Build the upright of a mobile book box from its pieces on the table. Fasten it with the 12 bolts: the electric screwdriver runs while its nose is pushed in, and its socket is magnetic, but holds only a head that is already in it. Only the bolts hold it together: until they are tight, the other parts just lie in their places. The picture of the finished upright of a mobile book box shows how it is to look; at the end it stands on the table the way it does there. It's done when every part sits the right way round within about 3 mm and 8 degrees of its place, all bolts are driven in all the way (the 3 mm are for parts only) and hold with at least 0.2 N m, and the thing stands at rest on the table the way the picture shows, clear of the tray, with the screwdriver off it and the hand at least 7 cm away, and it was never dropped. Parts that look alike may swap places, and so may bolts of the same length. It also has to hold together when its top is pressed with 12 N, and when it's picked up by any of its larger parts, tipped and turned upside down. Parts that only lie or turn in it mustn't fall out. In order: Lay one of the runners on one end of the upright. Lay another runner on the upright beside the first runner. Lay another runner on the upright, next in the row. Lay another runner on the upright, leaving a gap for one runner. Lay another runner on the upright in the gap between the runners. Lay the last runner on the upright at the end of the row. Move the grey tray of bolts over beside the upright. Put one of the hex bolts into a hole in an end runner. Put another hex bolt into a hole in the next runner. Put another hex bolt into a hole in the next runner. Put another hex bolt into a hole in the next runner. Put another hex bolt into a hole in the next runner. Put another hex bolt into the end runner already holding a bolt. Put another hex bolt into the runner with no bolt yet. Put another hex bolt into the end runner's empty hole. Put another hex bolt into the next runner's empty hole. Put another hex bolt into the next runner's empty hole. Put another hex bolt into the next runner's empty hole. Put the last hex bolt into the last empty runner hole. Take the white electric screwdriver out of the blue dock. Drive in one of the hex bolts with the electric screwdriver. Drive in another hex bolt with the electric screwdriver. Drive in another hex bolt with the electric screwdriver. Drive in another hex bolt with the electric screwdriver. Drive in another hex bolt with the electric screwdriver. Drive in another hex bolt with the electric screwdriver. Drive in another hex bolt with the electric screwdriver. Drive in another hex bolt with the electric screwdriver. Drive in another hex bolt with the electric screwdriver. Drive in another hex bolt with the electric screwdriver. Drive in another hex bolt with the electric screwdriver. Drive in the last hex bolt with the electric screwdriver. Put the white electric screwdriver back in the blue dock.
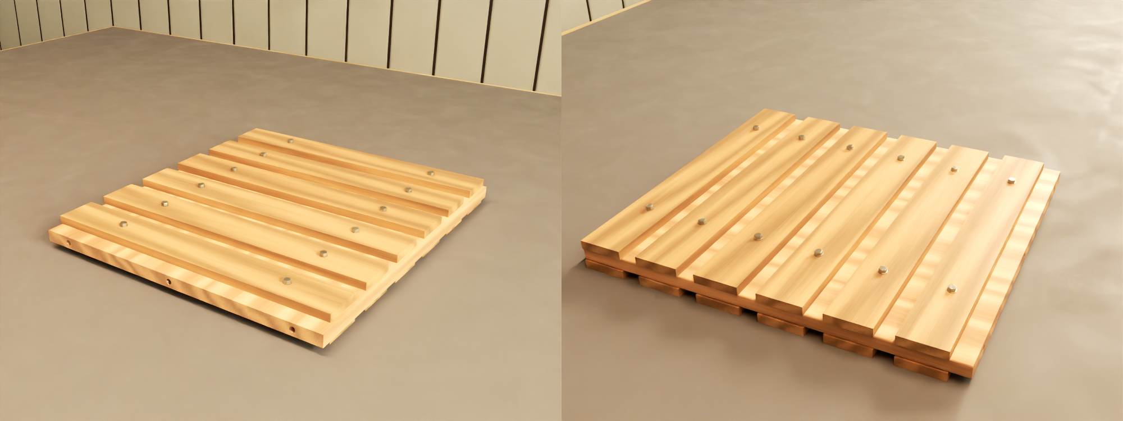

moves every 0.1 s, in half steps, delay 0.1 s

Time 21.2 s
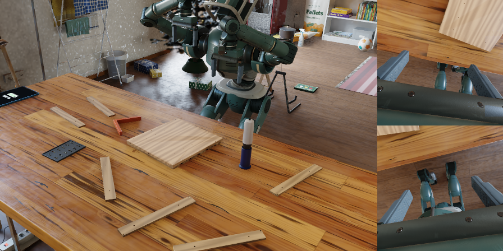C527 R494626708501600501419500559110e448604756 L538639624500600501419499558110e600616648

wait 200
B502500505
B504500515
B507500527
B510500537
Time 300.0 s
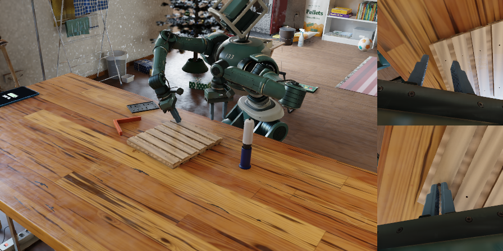C527 R490704655545589500487507401006e470626725 L531680618501600500404501473042e594637580

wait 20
R500500500500500500514
R500500500500500500508
hold
R500486500
R498466504498496500500
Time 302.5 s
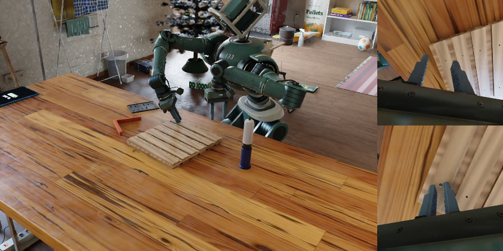C527 R490704655545589500487507401014e470626725 L531680618501600500404501473042e595637581

R485460517482482501500
R468468535464464502500
R458484546452454506500
R456498550448450508500
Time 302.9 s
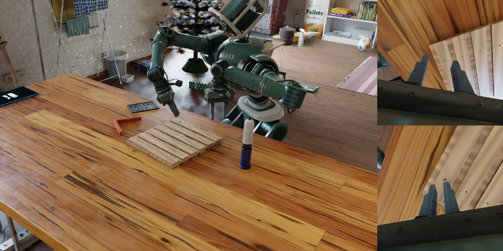C527 R487696659544590494501493400014e467623734 L531680618501600500404501473042e595637580

R456504550447448512500
R454504550449448516500
R452504552449450518500
R452502552449450520500
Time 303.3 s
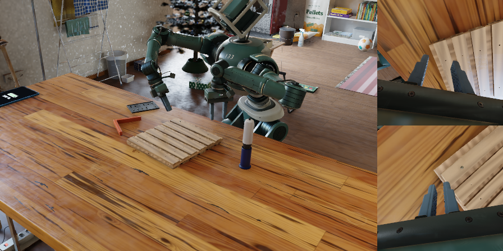C527 R477696669542587476539458418014e460628755 L531680618501600500404501473042e595637580

R452502552451450524500
R454500552451452528500
R454500552451452530500
R454500550451454532500e517534579
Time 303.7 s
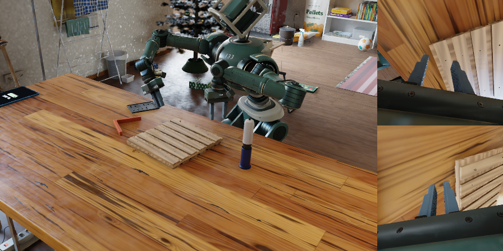C527 R467696681539582458572444458014e460637776 L531680618501600500404501473042e595637580

R454502548452456536500 Le500498500
R456502550454456540500
R456504550454458542500
R456500550454460544500
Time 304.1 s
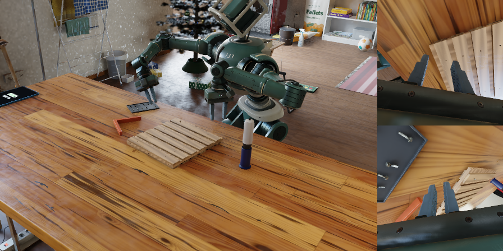C527 R457697692535574443592460504014e464646793 L531681618501600500404501473042e595637581

R460514546460464540500e526526545
R464528538468472537500
R477534523479482523500
R491532512492492510500
